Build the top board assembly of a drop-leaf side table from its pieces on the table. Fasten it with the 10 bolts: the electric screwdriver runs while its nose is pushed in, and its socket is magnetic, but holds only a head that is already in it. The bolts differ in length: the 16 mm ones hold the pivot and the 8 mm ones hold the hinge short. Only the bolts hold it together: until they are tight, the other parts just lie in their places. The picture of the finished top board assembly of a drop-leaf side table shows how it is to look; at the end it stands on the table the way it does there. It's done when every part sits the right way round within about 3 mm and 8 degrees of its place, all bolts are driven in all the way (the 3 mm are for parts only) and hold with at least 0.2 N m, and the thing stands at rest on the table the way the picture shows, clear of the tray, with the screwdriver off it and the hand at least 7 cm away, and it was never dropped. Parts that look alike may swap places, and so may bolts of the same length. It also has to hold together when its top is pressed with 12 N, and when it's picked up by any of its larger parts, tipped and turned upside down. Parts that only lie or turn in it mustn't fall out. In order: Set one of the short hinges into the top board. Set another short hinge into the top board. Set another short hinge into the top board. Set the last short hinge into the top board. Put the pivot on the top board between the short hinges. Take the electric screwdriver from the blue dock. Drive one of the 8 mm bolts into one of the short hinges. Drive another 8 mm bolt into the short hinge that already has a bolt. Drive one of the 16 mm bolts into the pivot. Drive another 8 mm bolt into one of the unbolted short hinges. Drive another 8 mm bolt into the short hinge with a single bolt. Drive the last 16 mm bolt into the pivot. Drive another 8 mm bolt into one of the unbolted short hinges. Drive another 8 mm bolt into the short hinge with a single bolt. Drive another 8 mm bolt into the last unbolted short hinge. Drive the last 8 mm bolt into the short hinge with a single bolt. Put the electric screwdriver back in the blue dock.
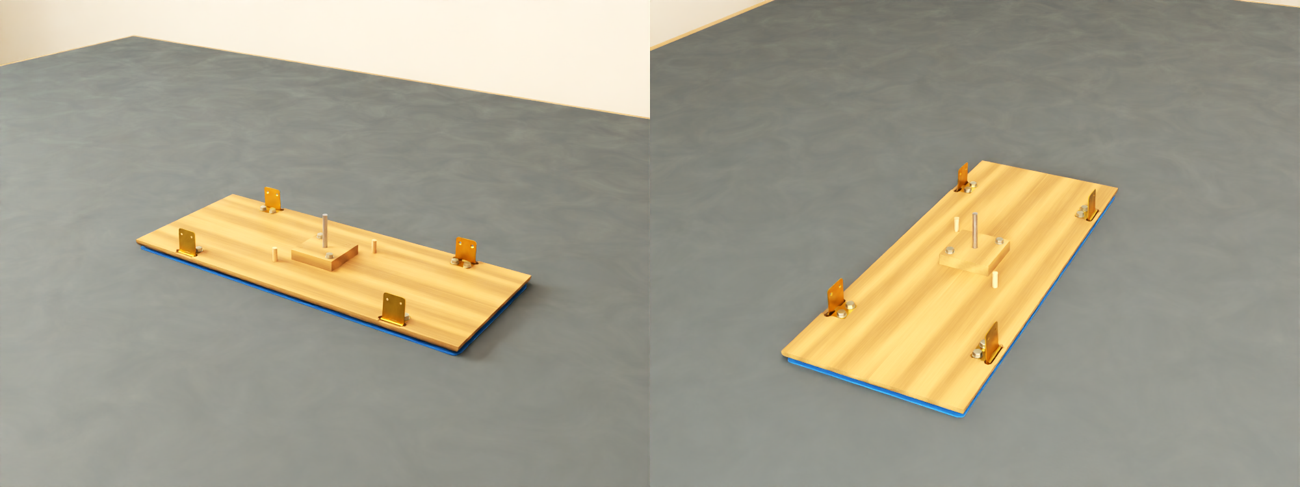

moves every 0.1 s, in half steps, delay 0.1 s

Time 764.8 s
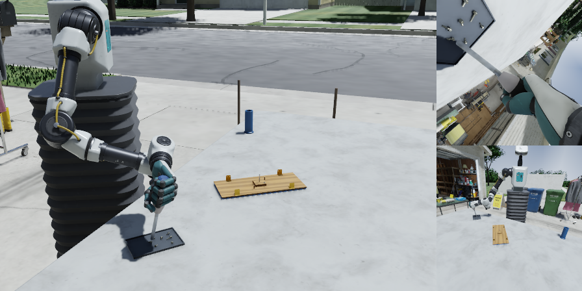C521 R451633495447507416580535452000t536563603i520536569m505534569r491531564l478531562e381601554

R498502504
hold
hold
hold
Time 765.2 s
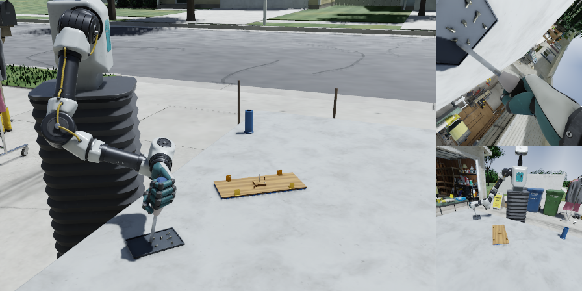C521 R450634495446506416580536451000t536563603i520536569m505534569r491531564l478531562e381601555

hold
hold
hold
R500496502
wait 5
R502498502
R502500502
hold
R500498502
